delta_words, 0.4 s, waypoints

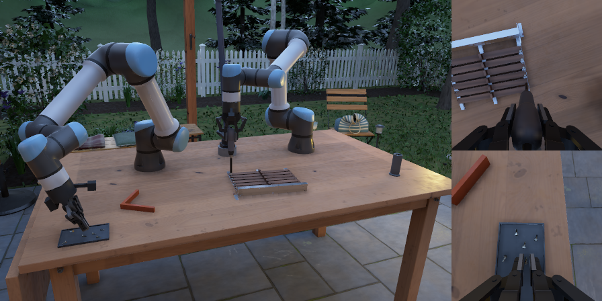R -443 557 927, 33 94 11, 32 0 -95, 9. L 26 410 1405, 0 100 -2, -100 0 1, 34. Camera 612, 0 32 95, 100 -1 0

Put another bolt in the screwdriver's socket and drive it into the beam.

R right 0 open 1 L down 6 close 10
